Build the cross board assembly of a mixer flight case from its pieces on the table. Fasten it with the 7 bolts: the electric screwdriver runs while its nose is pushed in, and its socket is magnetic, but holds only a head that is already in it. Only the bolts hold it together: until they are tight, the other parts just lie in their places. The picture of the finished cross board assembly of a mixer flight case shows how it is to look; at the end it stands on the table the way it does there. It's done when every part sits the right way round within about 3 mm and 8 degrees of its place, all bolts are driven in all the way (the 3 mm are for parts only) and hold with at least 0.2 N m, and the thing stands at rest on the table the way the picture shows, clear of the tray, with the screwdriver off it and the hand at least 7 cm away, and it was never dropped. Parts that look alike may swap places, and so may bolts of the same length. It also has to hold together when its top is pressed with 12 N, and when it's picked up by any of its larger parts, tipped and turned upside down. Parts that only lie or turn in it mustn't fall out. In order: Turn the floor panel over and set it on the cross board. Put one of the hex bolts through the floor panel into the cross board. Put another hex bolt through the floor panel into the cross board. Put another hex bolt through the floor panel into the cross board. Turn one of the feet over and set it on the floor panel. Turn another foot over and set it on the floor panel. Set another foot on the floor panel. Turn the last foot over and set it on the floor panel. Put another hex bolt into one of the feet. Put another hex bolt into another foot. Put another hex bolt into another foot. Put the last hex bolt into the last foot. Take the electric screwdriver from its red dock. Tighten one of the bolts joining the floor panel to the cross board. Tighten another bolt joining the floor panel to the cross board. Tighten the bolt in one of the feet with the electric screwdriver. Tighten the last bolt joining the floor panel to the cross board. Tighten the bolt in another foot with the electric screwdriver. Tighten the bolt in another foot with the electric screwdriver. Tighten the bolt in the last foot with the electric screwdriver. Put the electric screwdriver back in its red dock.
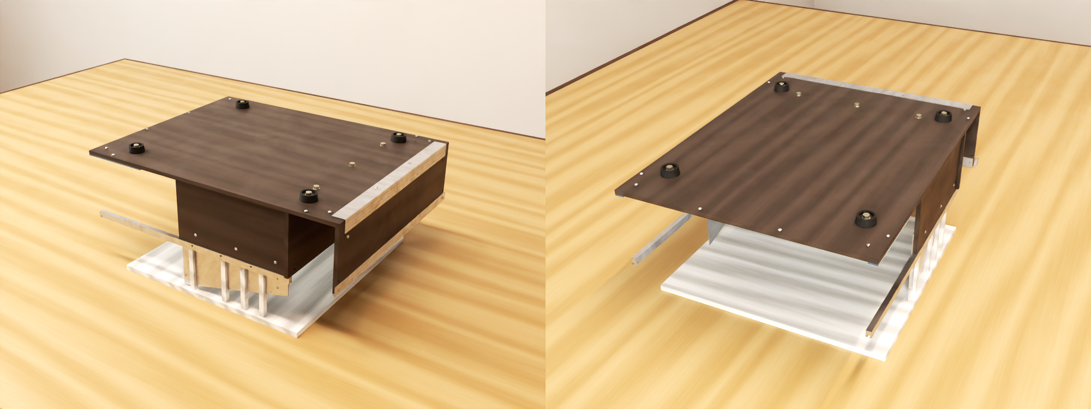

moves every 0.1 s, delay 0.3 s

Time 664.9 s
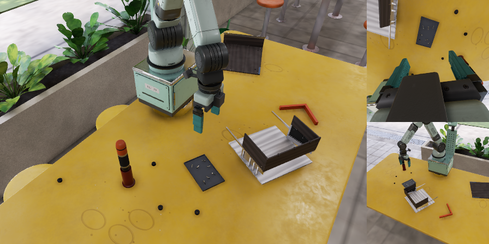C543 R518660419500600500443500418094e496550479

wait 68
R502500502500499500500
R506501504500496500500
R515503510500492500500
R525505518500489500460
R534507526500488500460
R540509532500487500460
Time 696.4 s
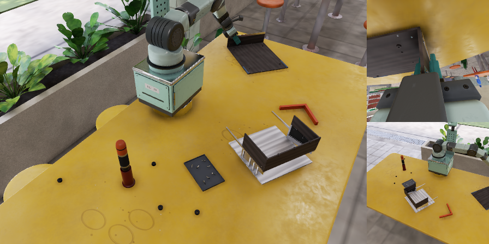C543 R585721667555582516474499596013e530626595

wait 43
R500499500
R500497500
R500492500
R500485500
R500480500
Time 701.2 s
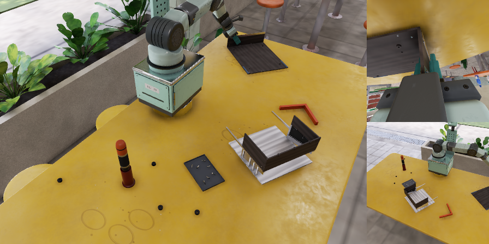C543 R585721667555582516473499596013e529626595

R500476500
R500477500
R500481500
R501490499
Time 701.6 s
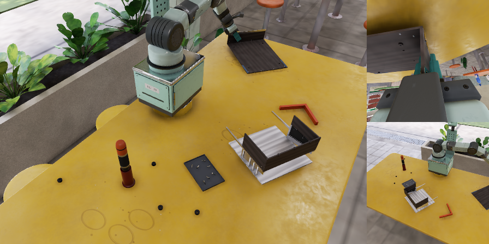C543 R585715667555582516474499596013e529622594

R501495500
hold
hold
R500499499
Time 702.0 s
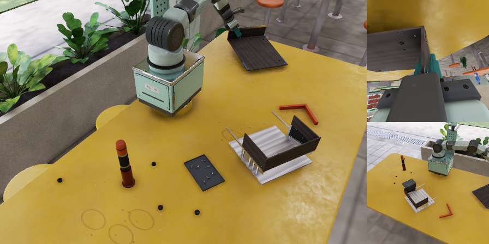C543 R585708667555582517474498596013e530616593

hold
hold
Re496501503
R500499500498500499500
hold
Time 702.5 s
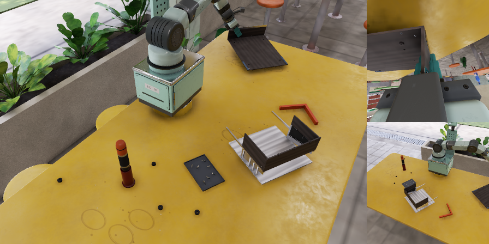C543 R585708667555582517474498596013e530616593

hold
hold
hold
hold
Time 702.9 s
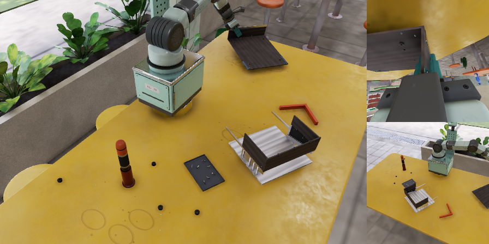C543 R585708667555582516474499596013e529616593

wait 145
R500497500
R501493499
R503486497
R505480495
R510476490498500499500
R516475485
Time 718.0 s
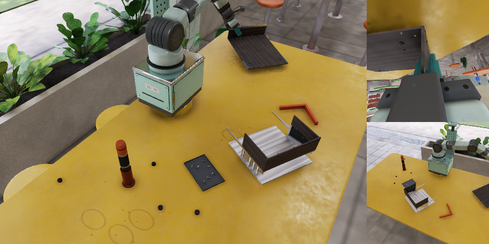C543 R585706667555582516474499596013e529615593

R523475478
R528476472
R531477468498500498500
R531479466
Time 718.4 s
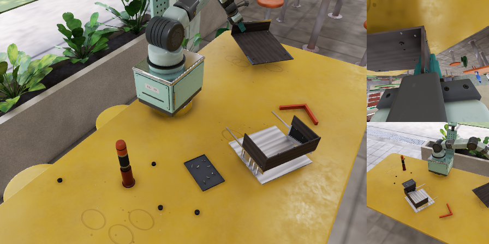C543 R590697663555582516473499596013e531608590

R530480464
R530482462
R528483460
R528484458498500499500
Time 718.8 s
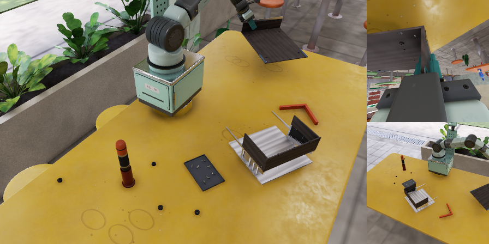C543 R603688649556582515473500596013e537598581

R525485457498499499500
R523485456
R521486454
R518487455498499499500
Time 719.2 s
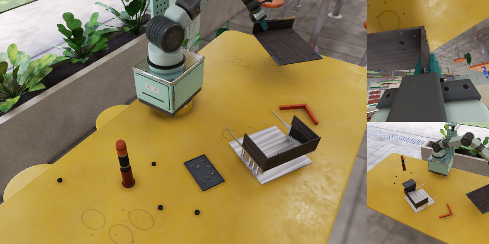C543 R615681633556582515472501596013e543589569

R516488453
R513488452498499499500
R511489450
R508490451498499499500
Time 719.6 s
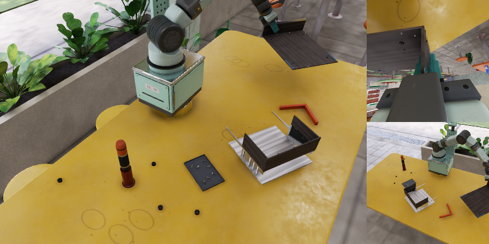C543 R623677617556582516471501596013e546581557

R506490449
R503491449498499499500
R500491449498499499500
R498492448498499499500
